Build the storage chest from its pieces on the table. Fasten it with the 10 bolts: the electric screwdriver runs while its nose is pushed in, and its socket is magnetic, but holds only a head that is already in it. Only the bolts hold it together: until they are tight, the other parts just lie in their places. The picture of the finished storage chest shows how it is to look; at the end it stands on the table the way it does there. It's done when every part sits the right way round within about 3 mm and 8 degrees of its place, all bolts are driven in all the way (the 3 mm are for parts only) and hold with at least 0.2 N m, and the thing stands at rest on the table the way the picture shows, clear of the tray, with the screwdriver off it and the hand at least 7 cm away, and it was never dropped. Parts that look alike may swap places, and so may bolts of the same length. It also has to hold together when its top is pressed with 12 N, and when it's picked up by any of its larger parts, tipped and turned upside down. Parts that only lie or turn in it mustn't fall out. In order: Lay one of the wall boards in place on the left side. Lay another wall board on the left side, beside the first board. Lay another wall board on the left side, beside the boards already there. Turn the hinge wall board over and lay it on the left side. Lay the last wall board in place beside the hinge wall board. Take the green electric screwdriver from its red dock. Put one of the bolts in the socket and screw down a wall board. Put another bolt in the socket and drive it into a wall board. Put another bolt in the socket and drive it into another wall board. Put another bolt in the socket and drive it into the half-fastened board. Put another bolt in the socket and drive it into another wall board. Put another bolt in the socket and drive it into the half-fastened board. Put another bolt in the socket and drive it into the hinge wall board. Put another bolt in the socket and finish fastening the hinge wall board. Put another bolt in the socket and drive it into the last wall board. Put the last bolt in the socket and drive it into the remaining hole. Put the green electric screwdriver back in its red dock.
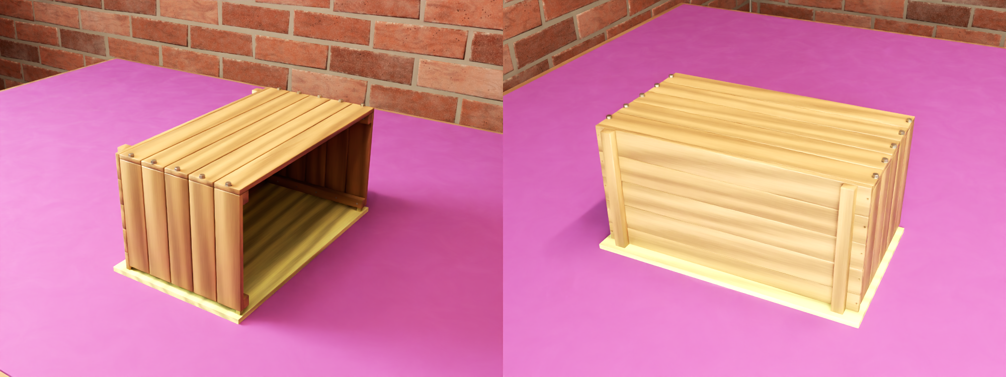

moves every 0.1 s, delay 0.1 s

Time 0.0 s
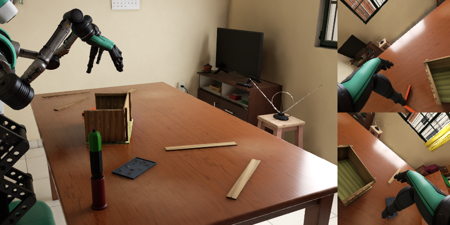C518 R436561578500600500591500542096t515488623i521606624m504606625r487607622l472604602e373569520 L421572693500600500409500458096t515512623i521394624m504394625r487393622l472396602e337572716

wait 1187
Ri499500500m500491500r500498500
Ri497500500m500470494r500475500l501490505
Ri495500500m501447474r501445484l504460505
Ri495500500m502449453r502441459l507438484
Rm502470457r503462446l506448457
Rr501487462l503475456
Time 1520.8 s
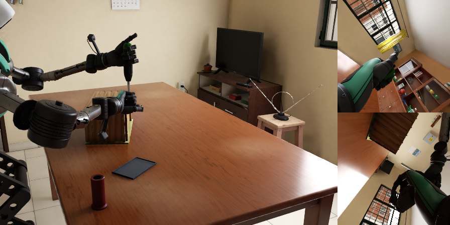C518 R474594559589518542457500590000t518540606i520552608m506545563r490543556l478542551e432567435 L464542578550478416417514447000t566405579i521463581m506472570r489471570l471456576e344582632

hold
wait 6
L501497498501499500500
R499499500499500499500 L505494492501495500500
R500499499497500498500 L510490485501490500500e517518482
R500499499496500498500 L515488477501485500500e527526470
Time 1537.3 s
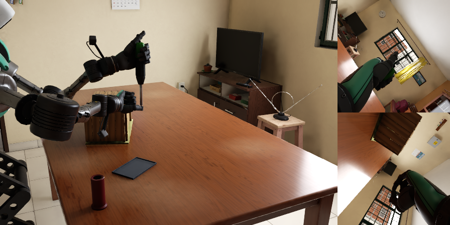C518 R474594559589518541457508590000t518540606i520553608m506545563r490543556l478542551e433563436 L484538553592478468471515406000t566405579i521464581m505472569r489471570l471456576e377595590

hold
hold
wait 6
R500500500t501503498
Rt501501499i500498499
Rt500499500i500501500
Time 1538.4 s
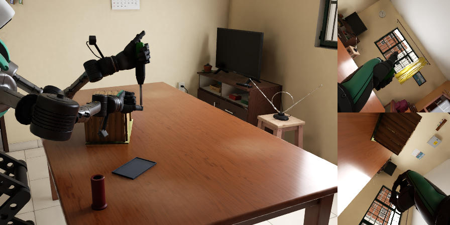C518 R474594559589518541457508590000t518540606i520553608m506545563r490543556l478542551e433563436 L484538553592478468471515406000t566405579i521464581m505472569r489471570l471456576e377595590

Rt500499500
Rt500498500i500503500
Rt500497500i500503500
Ri500503500
Rm500499505r500498504l500498504
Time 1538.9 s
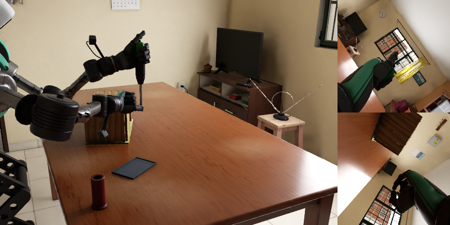C518 R474594559589518541457508590000t518538606i519555608m506545563r490543556l478542551e433563436 L484538553592478468471515405000t566405579i521464581m505472569r489471570l471456576e377595590

Ri499502500m500498507r500499504l500499503 L500498500
R497500499i499501500m500499508r500498507l501498506 L500493500
R494501497m500500506l500500503 L499486501e505493503
R490501496m500500505r500499505l500500503 L493480511
R488500496m500500502r500500502l500500502 L486478523501499500500
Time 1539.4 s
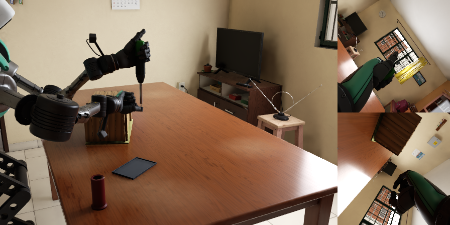C518 R473594559589518541457508590000t518536606i519558608m507543571r490540563l478540556e433563435 L485536553592479468471515405000t566405579i521464581m505472569r489471570l471456576e378594590

R486496501499501501500m500500502r500500502 L481480534e490499524
R483492507498501502500 L478483540500498500500e485499529
R482488514498501503500l500500501 L476486545
R482486518497502504500 L475487547500498501500e478500532
R482484519497502505500 L475490547
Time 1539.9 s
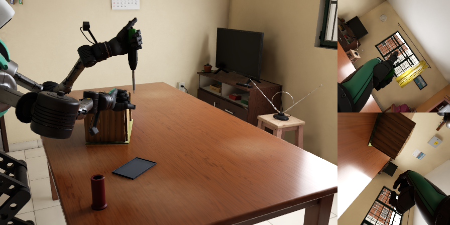C518 R466592560589521540458508590000t518536606i519558608m507543574r490540566l478540558e434561437 L475527570593478470473515405000t566405579i521464581m505472569r489471570l471456576e372593602

R481483519497502505500l501499501e512485524 L474492546500498500500e472500531
R480484519497502505500 L473495545500498500500
R479484521497502505500 L472495545501498500500e465497530
R480483521497502505500 L473497547501498501500
R481482521497502504500 L474497549500498501500e461493528
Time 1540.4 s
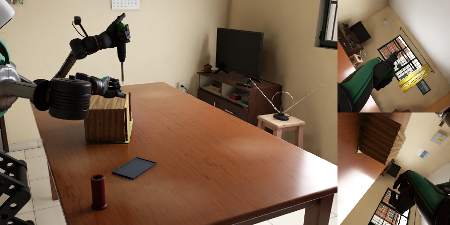C518 R456584570588531535461510591000t518536606i519558608m507543574r490540566l479539560e440554450 L462524595594478473476515404000t566405579i521464581m505472569r489471570l471456576e356594617

R482482520497502504500 L474498548500498501500e459492526
R482482520498502505500 L473498546e457490524
R482482519498502505500 L474499545500498500500e456489520
R481483519497502505500 L475500546500498500500m500499495
R480483519497502505500 L475502546500498501500e456487513
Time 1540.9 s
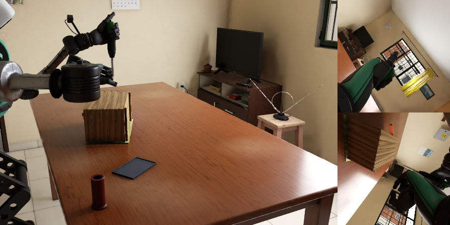C518 R447576581587540530463511592000t518536606i519558608m507543574r490540566l479539560e443548465 L448523620595478476479515403000t566405579i521464581m505472569r489471570l471456576e335590630

R479484518497502505500e498484530 L475505546500498501500
R480483518497502504500 L475507545500498501500e463499500
R481482519498502504500 L474509545501498500500e465502495
R482484519498502505500 L475516543500498500500
R482484520497502505500 L477520541500497501500
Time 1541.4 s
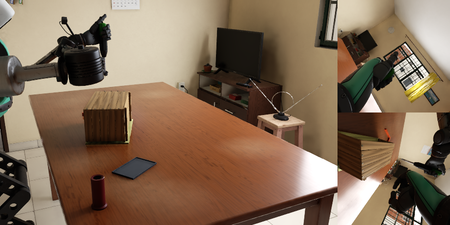C518 R437568591584548525465513593000t518536606i519558608m507543574r490540566l479539560e441540481 L435527644595478479482515403000t566405579i521464581m505472569r489471570l471457575e314587631

R483485519497501505500 L477525540e473505489
R484485518498501504500 L476526540500498500500e475505489
R486487515498502503500 L480527533
R487490512498502503500 L487528524
R491492509 L494524514500499501500
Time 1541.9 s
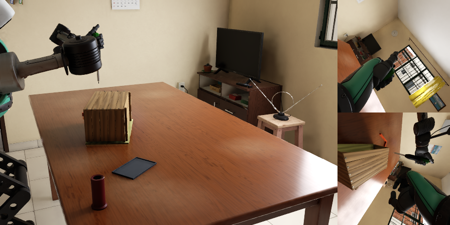C518 R428561600581556519467515593000t518536606i519558608m507543574r490540566l479539560e437535495 L423540664596478482485515402000t566405579i521464581m505472569r489471570l471457575e301590626

R495494506500500502500 L498519506
R498496502500500501500 L499510501
hold
R499499499 L500499499
hold
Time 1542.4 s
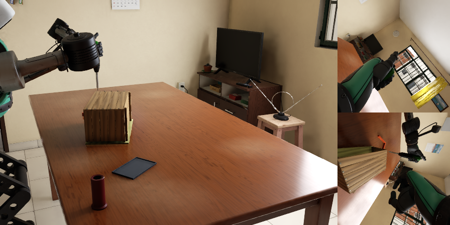C518 R425559603579558518468515593000t518536606i519558608m507543574r490540566l479539560e435534499 L421549669596478483486515402000t566405579i521464581m505472569r489471570l471457575e300594622

hold
hold
hold
hold
hold
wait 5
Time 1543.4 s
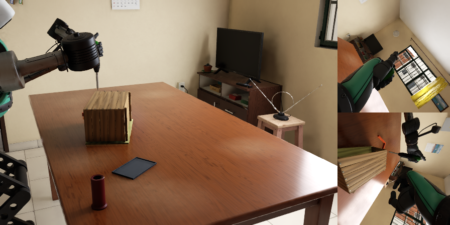C518 R425558603579558518468515593000t518536606i519558608m507543574r490540566l479539560e435534499 L421549669596478483486514402000t566405579i521464581m505472569r489471570l471457575e300594622

hold
hold
hold
hold
hold
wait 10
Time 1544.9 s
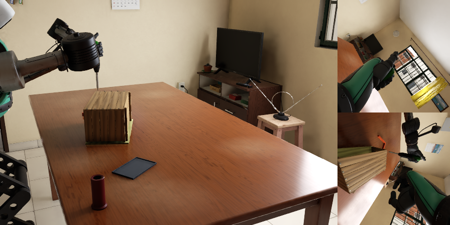C518 R425558603579558518468515593000t518536606i519558608m507543574r490540566l479539560e435534499 L421549669596478483486514402000t566405579i521464581m505472569r489471570l471457575e300594622

hold
hold
hold
hold
hold
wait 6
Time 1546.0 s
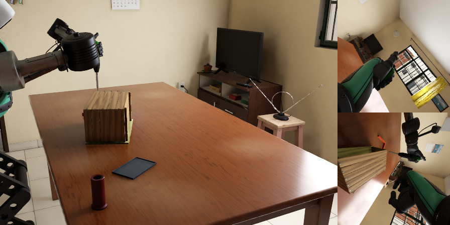C518 R425558603579558518468515593000t518536606i519558608m507543574r490540566l479539560e435534499 L421549669596478483486514402000t566405579i521464581m505472569r489471570l471457575e300594622

hold
hold
L500499499
L502499497
L503499496
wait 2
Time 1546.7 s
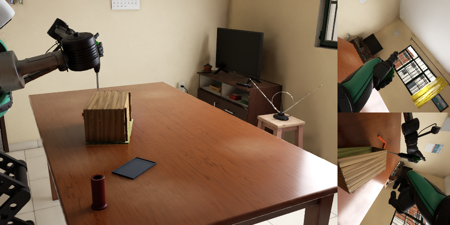C518 R425558603579558518468515593000t518536606i519558608m507543574r490540566l479539560e435534499 L422549668596478483486514402000t566405579i521464581m505472569r489471570l471457575e300595622

hold
hold
hold
hold
hold
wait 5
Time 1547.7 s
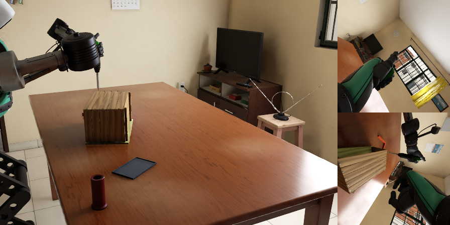C518 R425558603579558518468515593000t518536606i519558608m507543574r490540566l479539560e435534499 L422549668596478483486514402000t566405579i521464581m505472569r489471570l471457575e301595622

hold
hold
hold
hold
hold
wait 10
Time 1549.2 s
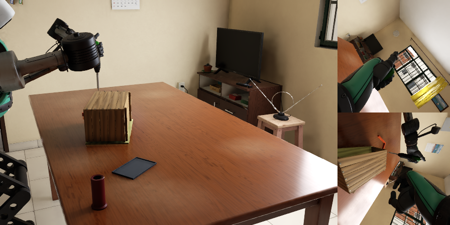C518 R425558603579558518468515593000t518536606i519558608m507543574r490540566l479539560e435534499 L422549668596478483486514402000t566405579i521464581m505472569r489471570l471457575e301595622

hold
hold
hold
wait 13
L500500498
L500503497
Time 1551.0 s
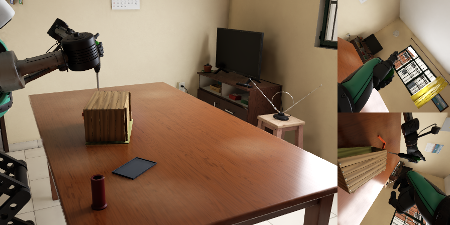C518 R425558603579558518468515593000t518536606i519558608m507543574r490540566l479539560e435534499 L422549668596478483486514402000t566405579i521464581m505472569r489471570l471457575e301595622

hold
L500500499
L500500500r500499496
L500503500
L499504499
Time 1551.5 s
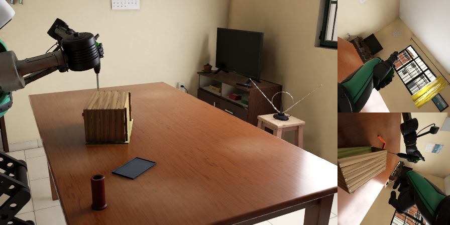C518 R425558603579558518468515593000t518536606i519558608m507543574r490540566l479539560e435534499 L422550667596478483486515402000t566405579i521464581m505472569r489471570l471457575e301596621

L498502499
L497500499
L496499499i500501497
L496500499
L497500499
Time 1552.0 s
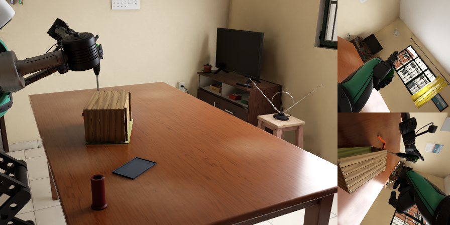C518 R425559603579558518468515593000t518536606i519558608m507543574r490540566l479539560e435534499 L421552667596478483486515402000t566405579i521464581m505472569r489471570l471457575e300597620

L498499499
hold
L501500500
L504500500
hold
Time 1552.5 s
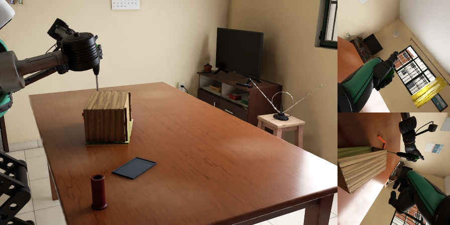C518 R425559603579558518468515593000t518536606i519558608m507543574r490540566l479539560e435534499 L421552667596478483486515402000t566405579i521464581m505472569r489471570l471457575e300597619

L502500499
hold
hold
hold
hold
hold
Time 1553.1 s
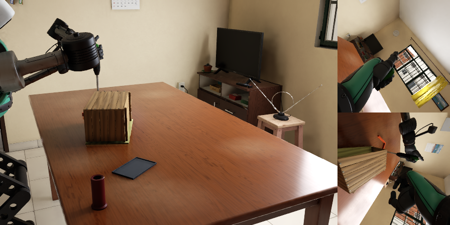C518 R425558603579558518468515593000t518536606i519558608m507543574r490540566l479539560e435534499 L422552667596479483486515402000t566405579i521464581m505472569r489471570l471457575e300597620

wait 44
L499501500
L499502500
L500504500
L500505501
L499505501
L499506501
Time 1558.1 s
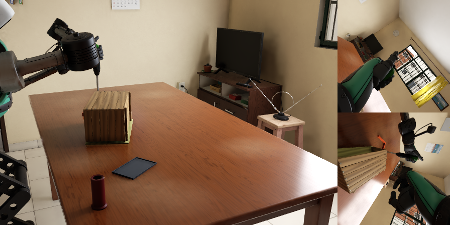C518 R425558603579558518468515594000t518536606i519558608m507543574r490540566l479539560e435534499 L422553667596479483486515402000t566405579i521464581m506472569r489471570l471457575e300597620

hold
L500505501
hold
hold
L500504502
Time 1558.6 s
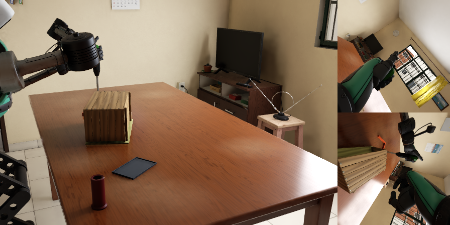C518 R425558603579558518468515594000t518536606i519558608m507543574r490540566l479539560e435534499 L422553667596479483486515402000t566405579i521464581m506472569r490471570l471457575e300598619

hold
hold
L500504501
hold
L500505501
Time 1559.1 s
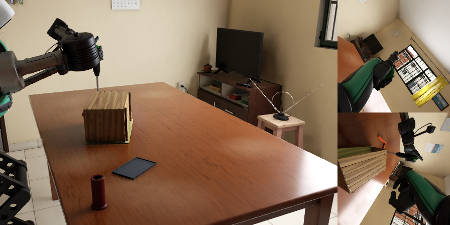C518 R425558603579558518468515594000t518536606i519558608m507543574r490540566l479539560e435534499 L422553667596479483486515402000t566405579i521464581m506472569r490471570l471457575e300598619

hold
L501505501
hold
hold
hold
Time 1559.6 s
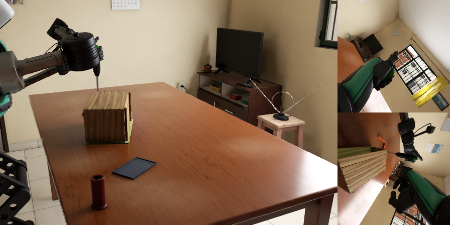C518 R425558603579558518468515594000t518536606i519558608m507543574r490540566l479539560e435534499 L422554667596479483486515402000t566405579i521464581m506472569r490471570l471457575e301598619

hold
hold
hold
L500505501
hold
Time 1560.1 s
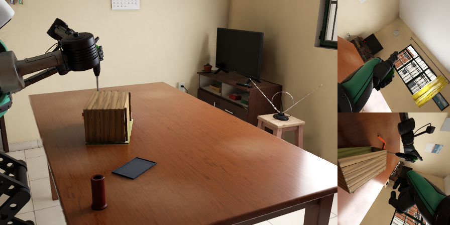C518 R425558603579558518468515594000t518536606i519558608m507543574r490540566l479539560e435534499 L422554667596479483486515402000t566405579i521464581m506472569r490471570l471457575e300598619

hold
L500504501
hold
L500504501
hold
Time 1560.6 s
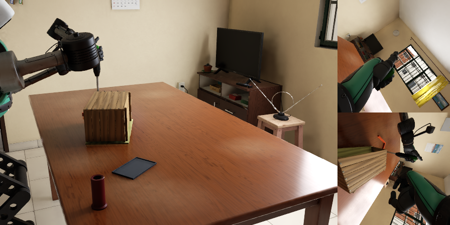C518 R425558603579558518468515594000t518536606i519558608m507543574r490540566l479539560e435534499 L422554667596479483486515402000t566405579i521464581m506472569r490471570l471457575e300598619

hold
hold
L500505501
hold
hold
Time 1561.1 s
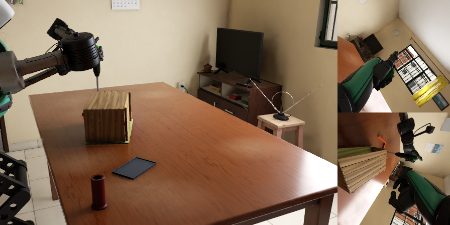C518 R425558603579558518468515594000t518536606i519558608m507543574r490540566l479539560e435534499 L422554667596479483486516402000t566405579i521464581m506472569r490471570l471457575e300598619

hold
hold
hold
hold
hold
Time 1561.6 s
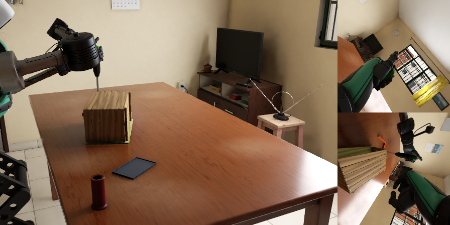C518 R425558603579558518468515594000t518536606i519558608m507543574r490540566l479539560e435534499 L422554667596479483486516402000t566405579i521464581m506472569r490471570l471457575e300598619

hold
hold
hold
hold
L500504501
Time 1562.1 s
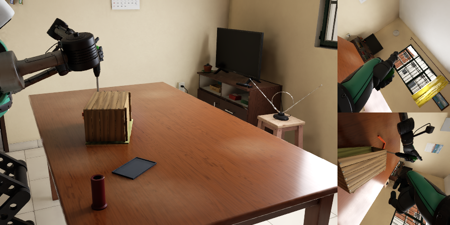C518 R425558603579558518468515594000t518536606i519558608m507543574r490540566l479539560e435534499 L422554667596479483486515402000t566405579i521464581m506472569r490471570l471457575e300598619

Li500501496
hold
hold
hold
hold
hold
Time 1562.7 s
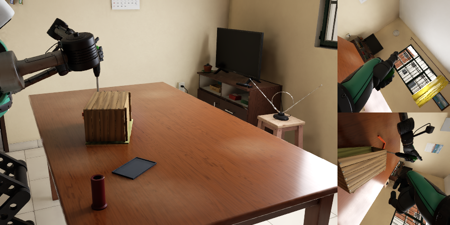C518 R425558603579558518468515594000t518536606i519558608m507543574r490540566l479539560e435534499 L422554667596479483486515402000t567406579i521464581m506472569r490471570l471456576e300598619

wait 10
L500502501
L500500501
L501498501
L501497501
hold
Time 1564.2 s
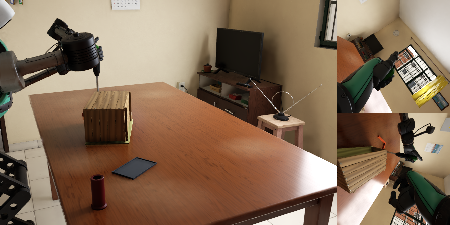C518 R425558603579558518468515594000t518536606i519558608m507543574r490540566l479539560e435534499 L422554667596479483486515402000t567405579i521464581m506472569r490471570l471456576e300598619

hold
hold
hold
hold
hold
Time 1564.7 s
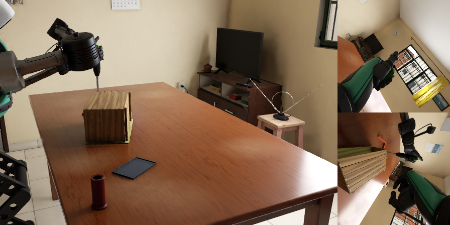C518 R425558603579558518468515593000t518536606i519558608m507543574r490540566l479539560e435534499 L422553667596479483486515402000t566405579i521464581m506472569r490472570l471456575e301597620

hold
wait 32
L500499501500496500500e505507495
L501499502500492500500e511514490
L501499501500493499500
L500499500e504505496
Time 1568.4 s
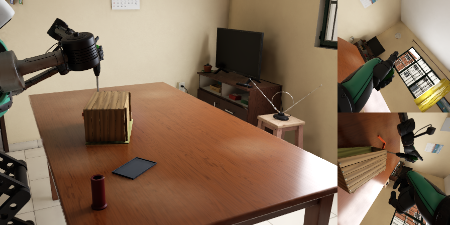C518 R425558603579558518468515594000t518536606i519558608m507543574r490540566l479539560e435534499 L422553668597479490493515401000t566405579i521464581m506472569r490472570l471457575e303600618

L499499500500501500500
L499498499500504500500
L499498499500504500500
L499497499
L500496499
